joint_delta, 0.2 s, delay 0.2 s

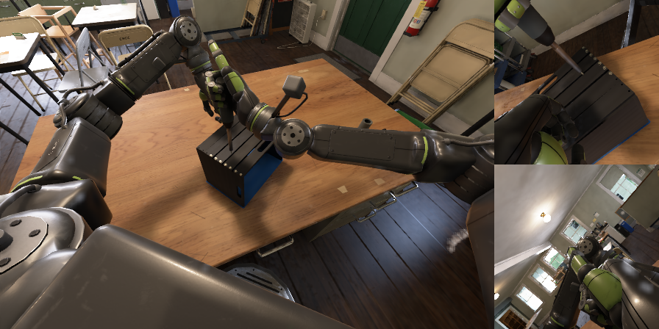R joints 87 11 -95 108 143 28 27, 375 245 414, -34 94 10, 93 32 16, 0, tips 64 95 80, 22 34 63, 6 32 58, -12 29 54, -28 42 70. L joints 73 47 -56 76 103 -104 -80, 493 281 228, 6 12 -99, 35 93 13, 2, tips 17 -34 106, 18 -60 108, 6 -43 74, -10 -40 66, -22 -39 59. Torso joints 412. Base. Camera 94 27 612, 55 20 -81, 35 -94 0

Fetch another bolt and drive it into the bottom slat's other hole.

R513403498447531544481500t500500500i500502499m500504498r500503496l500500498 L454539531507557529524499t500500500i500500500m500500500r500500500l500500500 B500500500
